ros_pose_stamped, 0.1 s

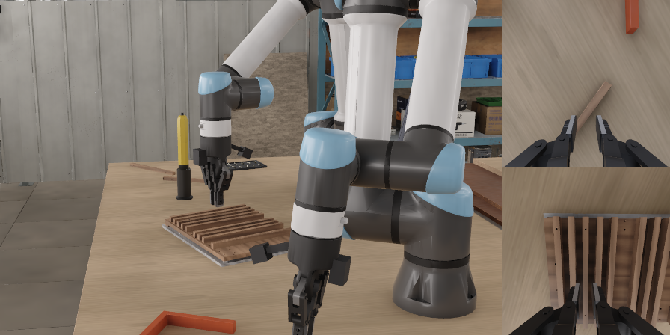R 412 -80 82, 0 2 -100, -37 93 2, 16. L 352 620 66, 12 3 -99, -49 -87 -8, 28. Camera 569 1569 539, -14 -96 -23, -99 15 0
right_pose: {position: {x: 0.4117, y: -0.0796, z: 0.0823}, orientation: {x: -0.189, y: 0.982, z: 0.009, w: 0.002}}
right_gripper: {position: 0.0158}
left_pose: {position: {x: 0.3518, y: 0.6205, z: 0.0662}, orientation: {x: -0.964, y: 0.258, z: -0.057, w: 0.028}}
left_gripper: {position: 0.0279}

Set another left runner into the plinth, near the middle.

right_pose: {position: {x: 0.4117, y: -0.0797, z: 0.0823}, orientation: {x: -0.189, y: 0.982, z: 0.009, w: 0.002}}
left_pose: {position: {x: 0.3561, y: 0.6131, z: 0.0635}, orientation: {x: -0.920, y: 0.391, z: -0.030, w: 0.015}}
